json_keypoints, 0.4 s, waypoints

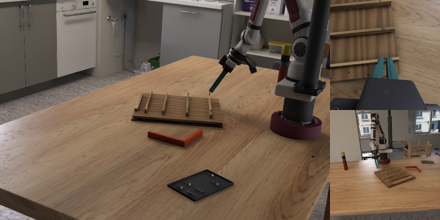R 345 -63 70, 46 16 -87, 25 -97 -5, 6. Camera -309 1556 567, 44 -84 -32, -87 -49 6
{"arm": {"points": [289.8, -82.7, 174.5, 342.2, -50.6, 70.7, 348.8, -75.7, 69.5]}}

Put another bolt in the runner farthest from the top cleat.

{"arm": {"points": [289.8, -82.8, 167.8, 342.5, -52.0, 63.9, 348.4, -74.3, 62.8]}}
